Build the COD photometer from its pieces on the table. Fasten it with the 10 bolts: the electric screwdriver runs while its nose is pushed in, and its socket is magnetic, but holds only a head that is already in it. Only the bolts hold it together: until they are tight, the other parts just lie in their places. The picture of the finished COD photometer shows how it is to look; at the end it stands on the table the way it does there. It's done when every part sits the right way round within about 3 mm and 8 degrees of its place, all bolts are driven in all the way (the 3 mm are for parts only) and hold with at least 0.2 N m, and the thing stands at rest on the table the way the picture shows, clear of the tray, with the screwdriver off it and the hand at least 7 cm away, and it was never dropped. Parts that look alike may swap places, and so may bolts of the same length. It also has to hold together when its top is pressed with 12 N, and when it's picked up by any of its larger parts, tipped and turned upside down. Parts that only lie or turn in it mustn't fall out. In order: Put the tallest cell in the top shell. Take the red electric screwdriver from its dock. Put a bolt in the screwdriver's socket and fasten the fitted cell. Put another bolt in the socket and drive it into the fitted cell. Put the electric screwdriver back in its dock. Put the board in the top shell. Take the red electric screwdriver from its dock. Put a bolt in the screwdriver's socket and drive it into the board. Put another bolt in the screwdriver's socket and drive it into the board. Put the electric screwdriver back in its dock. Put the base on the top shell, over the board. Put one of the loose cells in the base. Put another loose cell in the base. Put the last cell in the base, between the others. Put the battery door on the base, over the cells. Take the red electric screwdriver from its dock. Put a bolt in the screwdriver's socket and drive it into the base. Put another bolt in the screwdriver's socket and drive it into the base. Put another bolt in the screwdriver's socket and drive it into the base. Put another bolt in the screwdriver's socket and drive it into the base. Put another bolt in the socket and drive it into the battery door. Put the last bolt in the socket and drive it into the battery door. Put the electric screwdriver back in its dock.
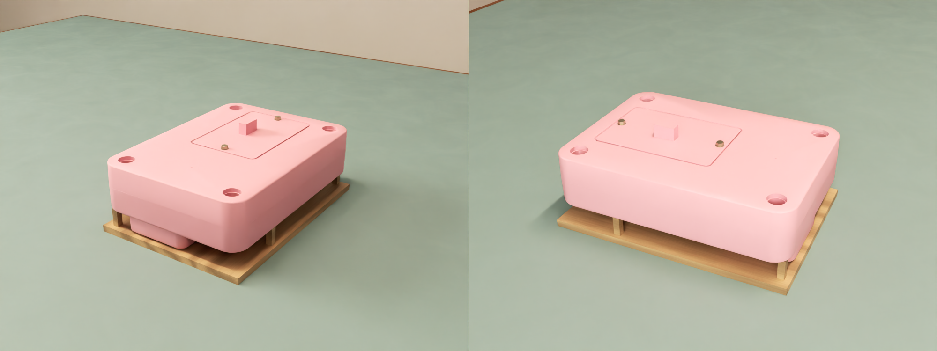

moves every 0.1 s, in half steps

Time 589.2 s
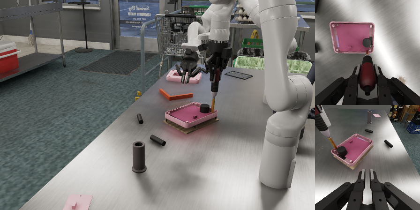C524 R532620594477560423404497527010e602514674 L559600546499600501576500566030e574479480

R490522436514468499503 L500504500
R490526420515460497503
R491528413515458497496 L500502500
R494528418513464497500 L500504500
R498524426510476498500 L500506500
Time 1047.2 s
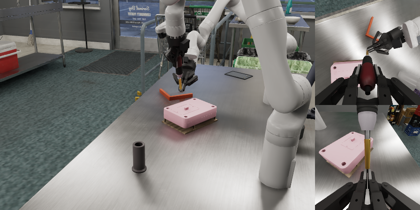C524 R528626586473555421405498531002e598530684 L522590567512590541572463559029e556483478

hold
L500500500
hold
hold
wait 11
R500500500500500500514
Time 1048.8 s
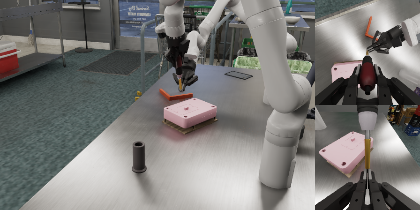C524 R528626586473555421405498531002e598530684 L522590567512590542573463558029e556483478

R500500500500500500504
hold
hold
hold
hold
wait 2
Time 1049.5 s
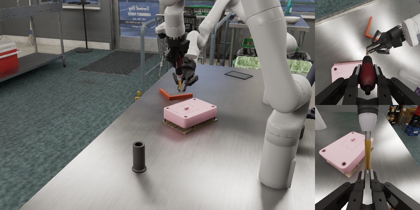C524 R528626586473555421405498531010e598530684 L522590567512590542573463558029e556483478

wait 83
R500498503 L498496499
R504490511 L498484493
R510482526501502498500e521474496 L500474490499500502500
R516480541499504494500 L515474494491500505500
R522486549499506489500 L536484500479500506500
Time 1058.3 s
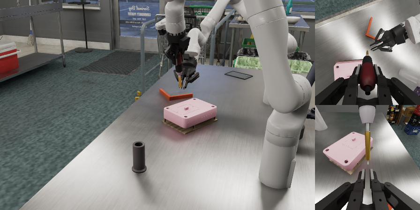C524 R530623591473555421405499532010e602526683 L523586565511591540573466559029e558482477

R527496555499508482500 L552492509470502509500
R531500554500510477500 L557498512466500511500e545510559
R535506559501514473500 L561506516464500512500
R542508570501516467500 L561506516466500514500
R550508581501520460500 L557506515467500512500
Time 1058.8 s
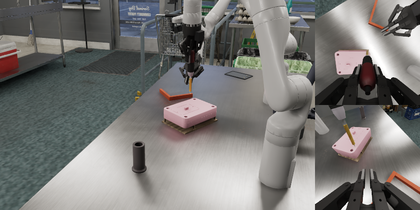C524 R537624604476560424410516541010e609517680 L536586568503599515575488565029e569485491

R556510589503522458500e514456470 L539516509478500508500
R559510586503524458500 L516524503
R559510589504524457500 L498518499
R560510587506524458500
R563510587507526459500
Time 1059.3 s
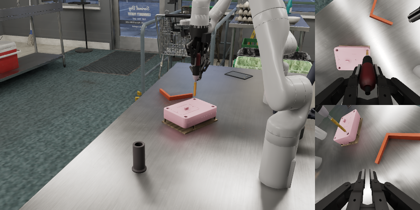C524 R554626630484570430436546561010e613508674 L542590569499600502575499566029e571488497

R567510585507528459500
R569508584507528459500
R570510579509528461500
R571510578510530462500
R574510578510530462500
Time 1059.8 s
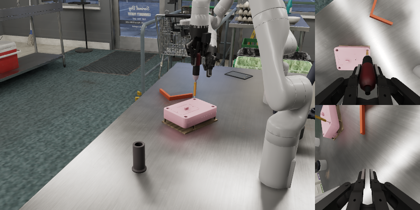C524 R572628651492578438474558577010e616503670 L542590569499600502575500566029e571488497

R575510576510532462500 L500498500498500499500
R577510573512532463500
R579510571512532466500
R580510570512532466500
R582510567515532466500
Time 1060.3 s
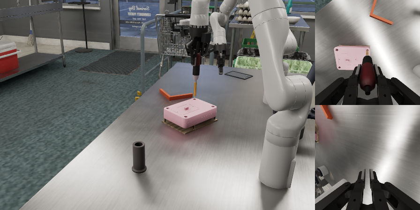C524 R593631671501585447516552584010e617502670 L542590569499600502575500566029e571488498

R584508565516532467500
R585508564515534469500
R586508562517534470500
R587510560518534471500
R587510560517534473500
